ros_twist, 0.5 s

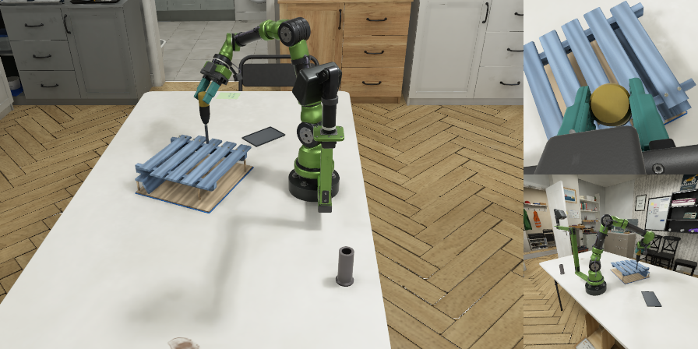R 379 -141 268, 45 55 -70, 77 -64 -1, 36. Camera 27 1501 971, 8 -85 -52, -100 -8 -3

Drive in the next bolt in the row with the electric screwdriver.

twist: {linear: {x: 0.002, y: -0.002, z: 0.029}, angular: {x: 0.00, y: 0.00, z: 0.00}}
gripper: {position: 0.000}
